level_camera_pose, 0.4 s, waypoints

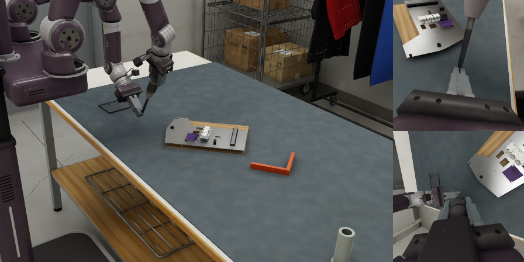R -129 609 1624, -14 85 51, 67 46 -58, 36. L -203 780 1690, 51 66 -55, -73 0 -69, 2. Base. Camera 845, 1 45 89, 100 -2 0
R468652656486585551567546442036 L449695673551566445427500431002 B500500500

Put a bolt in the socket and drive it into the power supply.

R468653656486585550567545442026 L449695672551566445427500432000
